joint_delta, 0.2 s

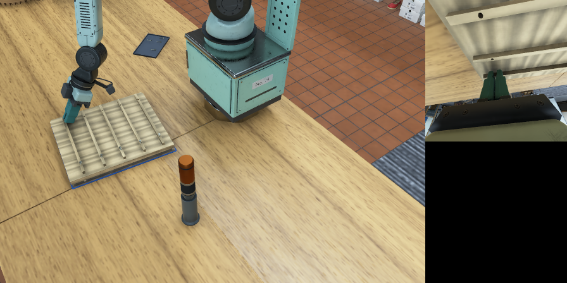R joints 37 57 19 117 11 -22 -37, 490 -191 51, 51 -7 -86, 10 99 -2, 6. Camera 645 818 912, -39 -57 -73, -82 57 -1

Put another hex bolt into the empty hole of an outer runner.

R500505500498498497500494
